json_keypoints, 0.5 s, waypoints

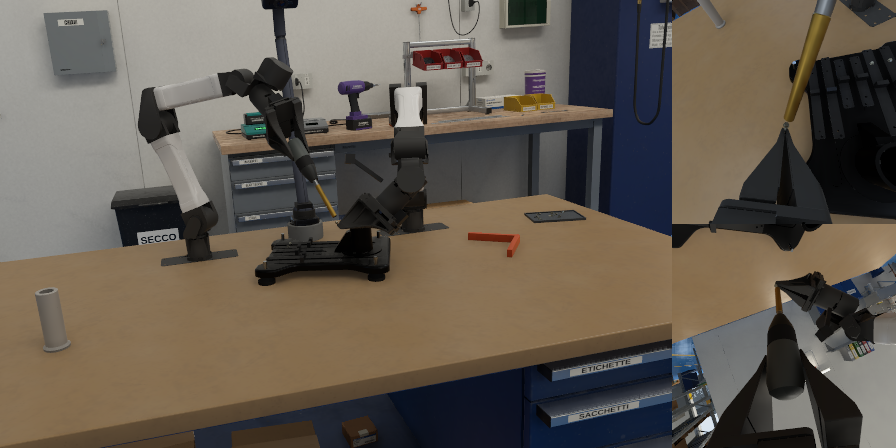R 286 -52 1044, 82 29 -49, -20 95 23, 37. L 394 14 895, -9 -73 -67, -81 45 -38, 1. Camera 1686 -300 1251, -94 22 -26, 24 97 -6
{"right": {"points": [187.2, -86.9, 1103.2, 291.5, -79.2, 1037.7, 279.9, -24.5, 1050.9]}, "left": {"points": [404.1, 101.6, 976.4, 384.9, 18.4, 891.4, 402.3, 8.9, 899.5]}}

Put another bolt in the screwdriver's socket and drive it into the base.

{"right": {"points": [187.1, -87.1, 1103.4, 290.4, -74.5, 1039.1, 280.8, -29.3, 1050.1]}, "left": {"points": [403.3, 102.0, 981.1, 385.9, 19.0, 895.5, 401.9, 10.0, 903.3]}}
